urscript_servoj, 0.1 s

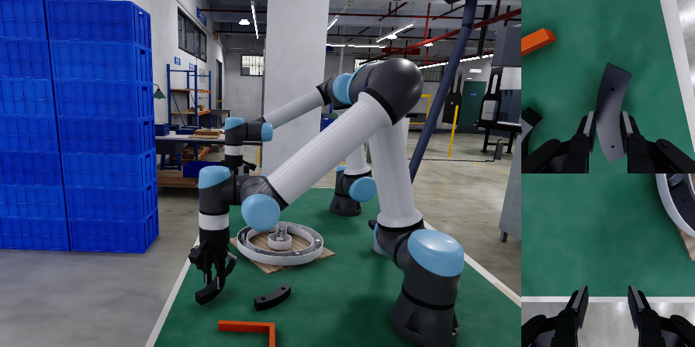R joints 7 14 104 118 90 7, 589 -222 151, 0 0 -100, 0 100 0, 46. L joints -7 17 115 132 90 -119, 584 348 67, 0 0 -100, 92 -39 0, 28. Camera 462 1150 542, 1 -97 -23, -100 -2 3
servoj([0.1203, 0.2473, 1.8121, 2.0561, 1.5723, 0.1187]) # right
rq_move(118) # right
servoj([-0.1164, 0.2895, 2.0157, 2.2997, 1.5722, -2.0824]) # left
rq_move(172) # left

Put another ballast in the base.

servoj([-0.0964, 0.2238, 2.0149, 2.2333, 1.5722, -2.1235]) # left
rq_move(255) # left
